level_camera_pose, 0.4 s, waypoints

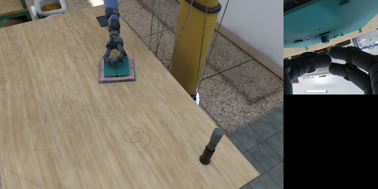R -149 859 1006, 6 35 -93, 93 -35 -7, 0, tips 0 -10 158, 15 7 160, -15 7 160. Base. Camera 1696, 1 75 66, 100 -1 0
R463715502506535407593465493000t500500500i500500500m500500500 B500500500

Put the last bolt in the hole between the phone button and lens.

R463713500511548413594467494011t500493501i500509500m500508501
